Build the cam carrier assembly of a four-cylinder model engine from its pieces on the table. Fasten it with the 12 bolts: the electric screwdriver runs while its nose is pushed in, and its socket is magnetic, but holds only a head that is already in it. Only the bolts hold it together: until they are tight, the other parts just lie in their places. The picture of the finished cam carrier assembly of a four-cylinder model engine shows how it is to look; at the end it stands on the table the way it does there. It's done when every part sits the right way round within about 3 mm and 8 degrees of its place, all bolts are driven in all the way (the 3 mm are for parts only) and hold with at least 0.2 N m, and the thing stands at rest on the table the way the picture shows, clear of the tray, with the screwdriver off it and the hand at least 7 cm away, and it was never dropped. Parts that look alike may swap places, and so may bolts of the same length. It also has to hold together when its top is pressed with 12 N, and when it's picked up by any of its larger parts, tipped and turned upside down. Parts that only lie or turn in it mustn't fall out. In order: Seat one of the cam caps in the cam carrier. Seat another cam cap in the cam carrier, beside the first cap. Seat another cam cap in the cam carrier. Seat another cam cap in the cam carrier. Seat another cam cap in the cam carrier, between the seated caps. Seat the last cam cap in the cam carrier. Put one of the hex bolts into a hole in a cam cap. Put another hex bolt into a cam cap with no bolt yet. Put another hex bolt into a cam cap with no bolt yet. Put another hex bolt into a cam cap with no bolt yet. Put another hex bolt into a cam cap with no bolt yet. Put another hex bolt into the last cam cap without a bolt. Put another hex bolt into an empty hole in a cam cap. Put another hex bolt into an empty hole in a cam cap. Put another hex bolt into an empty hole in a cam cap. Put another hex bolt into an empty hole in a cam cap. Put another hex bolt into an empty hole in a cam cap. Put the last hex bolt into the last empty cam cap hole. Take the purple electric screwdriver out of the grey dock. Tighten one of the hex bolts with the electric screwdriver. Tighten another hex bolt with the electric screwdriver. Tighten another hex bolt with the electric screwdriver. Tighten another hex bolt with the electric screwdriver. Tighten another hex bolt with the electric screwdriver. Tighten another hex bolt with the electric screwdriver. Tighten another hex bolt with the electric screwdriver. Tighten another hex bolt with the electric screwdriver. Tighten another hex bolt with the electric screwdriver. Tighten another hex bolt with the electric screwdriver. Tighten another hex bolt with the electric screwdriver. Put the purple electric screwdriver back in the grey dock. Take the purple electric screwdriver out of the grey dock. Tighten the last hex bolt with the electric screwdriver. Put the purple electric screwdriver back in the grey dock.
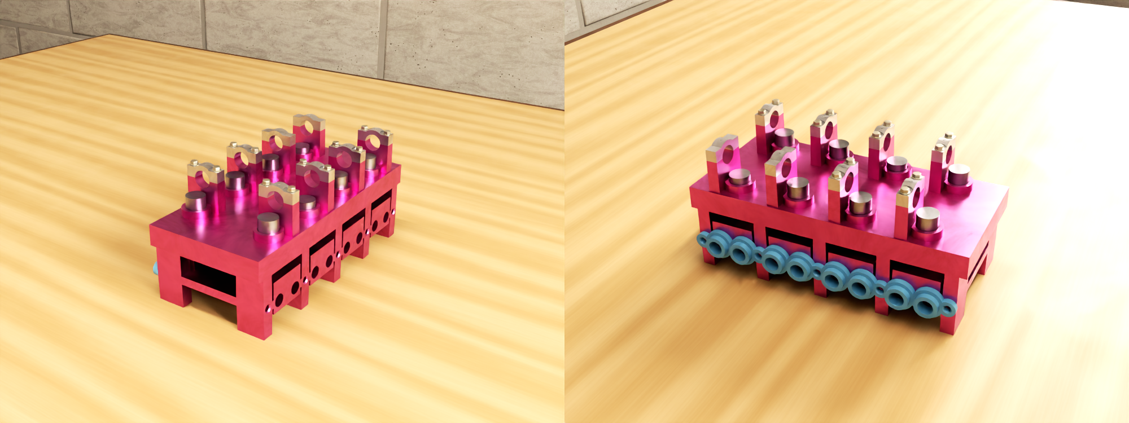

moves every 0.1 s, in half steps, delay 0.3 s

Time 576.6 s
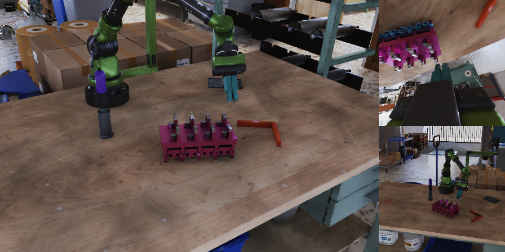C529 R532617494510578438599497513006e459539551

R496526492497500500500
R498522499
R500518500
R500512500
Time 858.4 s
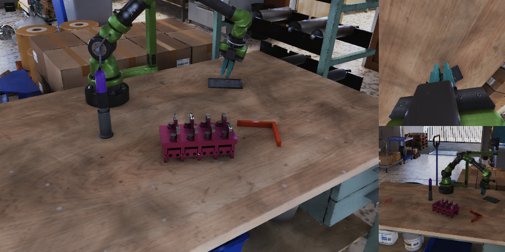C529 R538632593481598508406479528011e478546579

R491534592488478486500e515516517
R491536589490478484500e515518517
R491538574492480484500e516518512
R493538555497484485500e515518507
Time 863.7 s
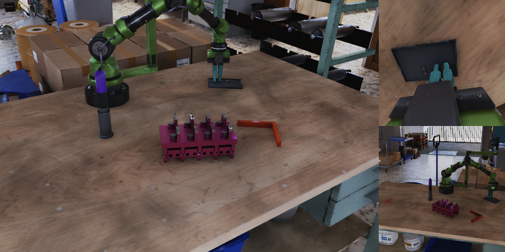C529 R535653627500600490400500500011e488558584

R501502498
hold
hold
hold
hold
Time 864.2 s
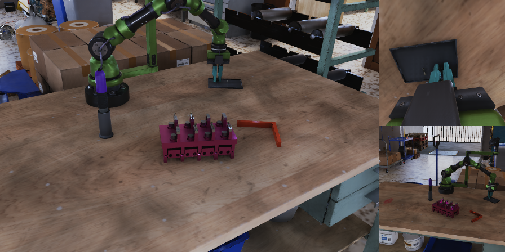C529 R535654627500600490400500500011e488558584

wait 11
R500500500500500500489
hold
hold
hold
hold
hold
hold
hold
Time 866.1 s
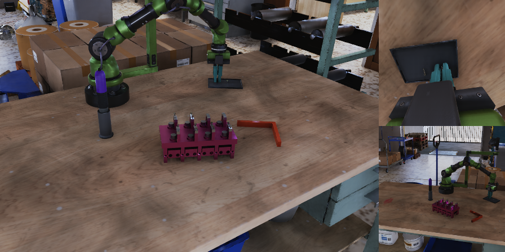C529 R535654627500600490400500500007e488558584

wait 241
R500494500
R499482502
R500476500500496500500
R501478498500492500500
R504484495502484501500
R505490494502474501500
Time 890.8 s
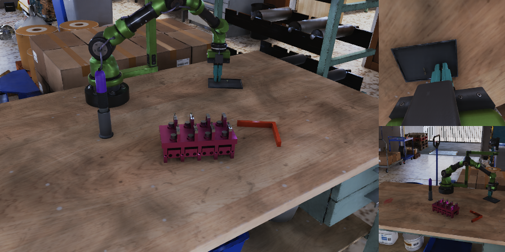C529 R535651627500600491400500500006e487557584

R506494492500464503500
R509496489500454503500
R510496487502448501500
R508498486502446501500
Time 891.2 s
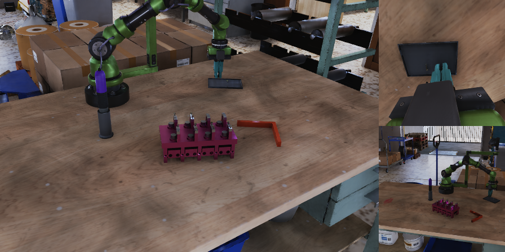C529 R535648626501600491401500484006e486556582

R508500486500446500500e502504478
R510502485498446499500
R510502487498448499500
R509502489498454499500
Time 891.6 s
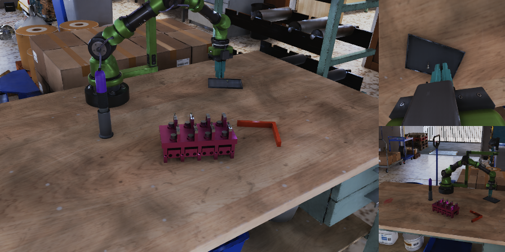C529 R538648623504600493418499443006e486556578

R506504492501460498500
R505506494500468497500
R504506495498478499500
R504508495498484499500
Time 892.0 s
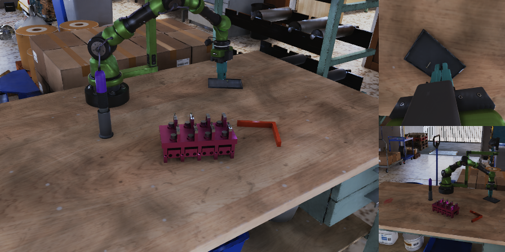C529 R539648621507600494439499420006e486556575

R502512497500490500500
R500516500
R500514500
R500510500
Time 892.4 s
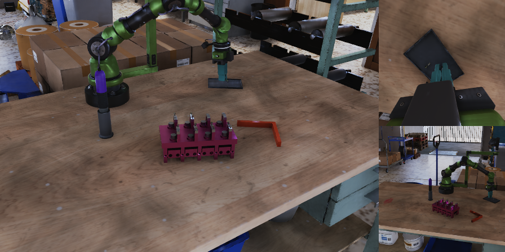C529 R540650620509599495453499412006e487557574

R500508500
R500508500
R500506500
R500504500
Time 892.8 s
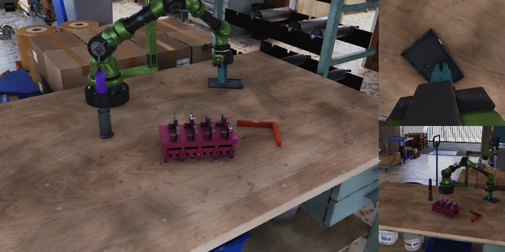C529 R540653620509599495454499411006e488558574

R500504500
R500502500
hold
hold
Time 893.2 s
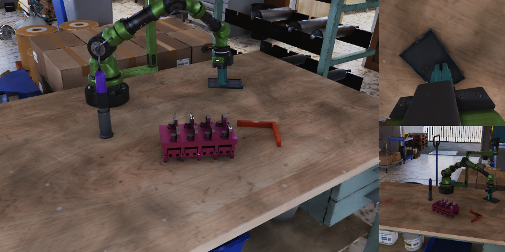C529 R540654620509599495454499411006e488559574

hold
hold
hold
R500500500500500500514
R500500500500500500505
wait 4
R500500500500500497500
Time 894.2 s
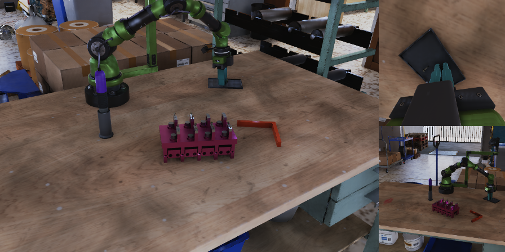C529 R540654620509599495454499411012e488559574

R500498500497500495500
R500496500495500491500e495492503
R500496500492500484500
R501496498488500476500
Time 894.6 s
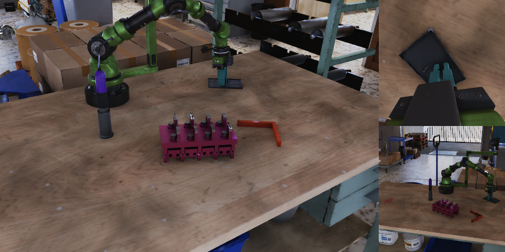C529 R540654620511599493454499411011e488558575

R500494500485500471500
R499494502485500468500
R499496502483500466500e486482535
R499496502483500469500e496496525
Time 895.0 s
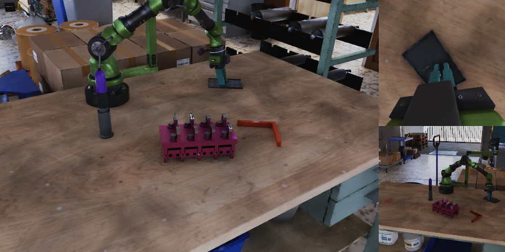C529 R540653620527595486454500411011e484553579

R500496500485500473500e502504517
R500498500487500477500e506506515
R500500500491500483500
R500500500493500487500e505506509
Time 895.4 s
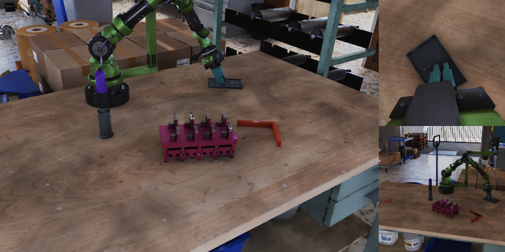C529 R540652620548584475454500411011e483551585

R500500500496500492500
R500500500498500496500e508508496
R500500500
Re506508492
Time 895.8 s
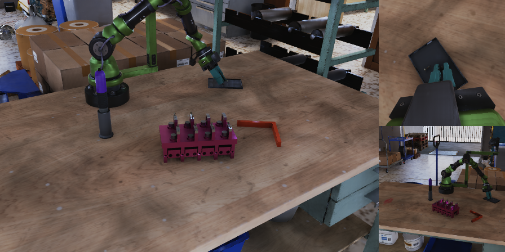C529 R540652620556578471454500411011e484553587

hold
hold
R500500500
hold
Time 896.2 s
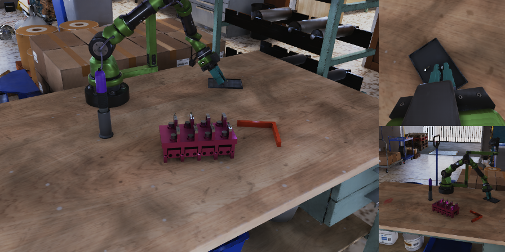C529 R540652620557577471454500411011e485554586

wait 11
R500500500500500500489
hold
hold
hold
hold
hold
hold
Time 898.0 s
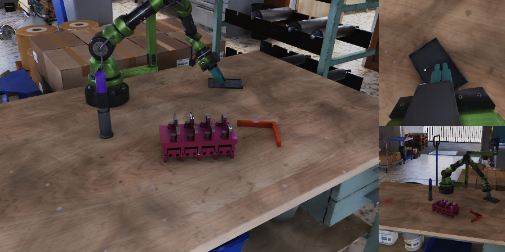C529 R540652620557577471454500411006e485554586

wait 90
R500492500
R500482500e496494492
R500472497e495492481
R499464492498502499500
R500464484496508502500
R500472480495514506500
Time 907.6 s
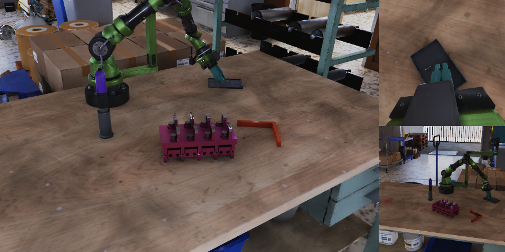C529 R540649620557577471454500411006e484553583

R499474469491522511500e497498500
R496470456488530516500
R496468441487538520500
R494466427489544524500
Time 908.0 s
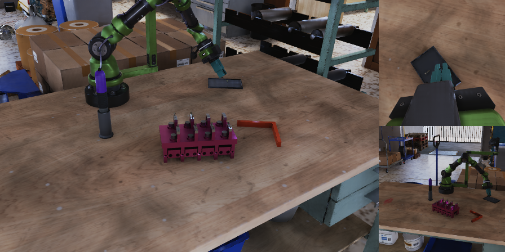C529 R540642615550578462445494416006e482550582

R490466419491546528500
R485468415495546529500
R482470412499546530500
R480472408502546530500
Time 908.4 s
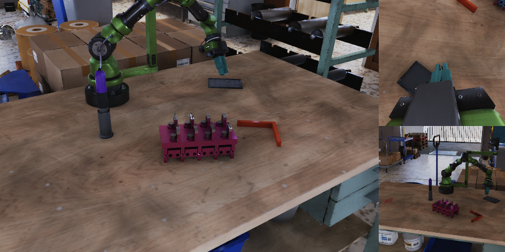C529 R538634600521580444425476438006e481549582

R479474407508544529500
R475474405513544528500
R474476403516544525500
R471478407520542523500
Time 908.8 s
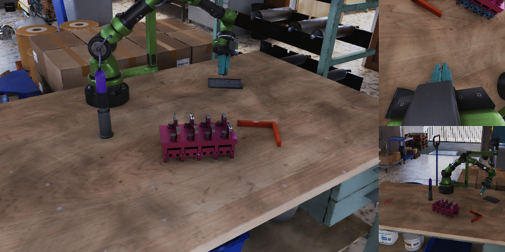C529 R534628580483582446416459465006e482550576

R470480408524540518500
R469480407527540514500
R467482409528540509500
R465484412529538508500
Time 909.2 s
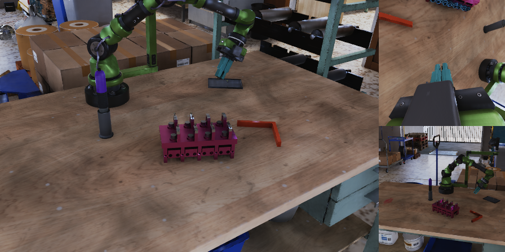C529 R528623560455584469416449485006e481552565

R461486414532536502500
R458486414531536496500e464506426
R457486416532534492500
R456488417531534489500
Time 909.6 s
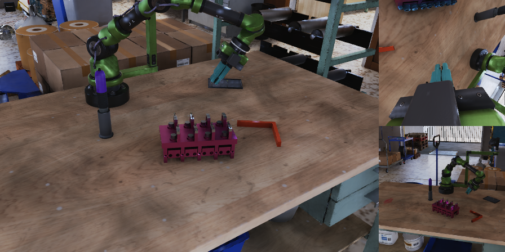C529 R521619540446584504416446497006e477554552

R456488417531534483500
R454490419530532478500
R452494422528532471500
R449498422526532467500
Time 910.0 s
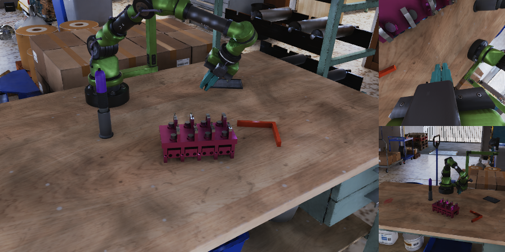C529 R511616522459584537412454508006e467555537

R448502427521532463500
R450506431516530460500
R457506444511526463500
R468510457507520468500e432502477
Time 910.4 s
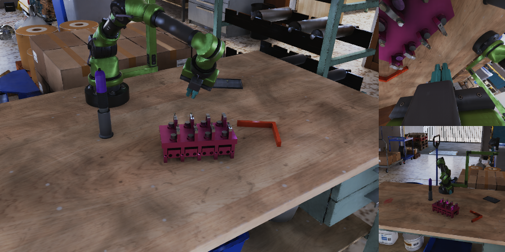C529 R501616505491580559406473522006e451556525

R476514469503516474500
R482516478502512481500
R488520486500506490500
R495526491
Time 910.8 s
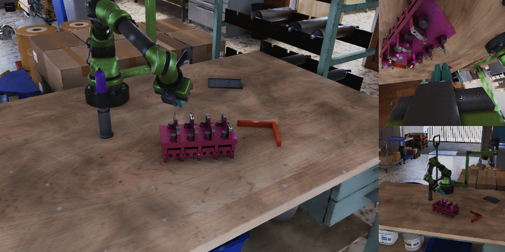C529 R493618495521575563407495537006e436556519

R497524495
R498518499
R500514500
R500510500
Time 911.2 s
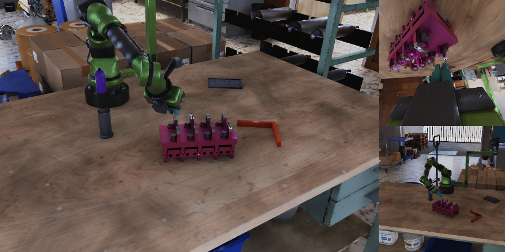C529 R491623493526573563408499539006e434558518

R500506500
R500504500
R500504500
hold
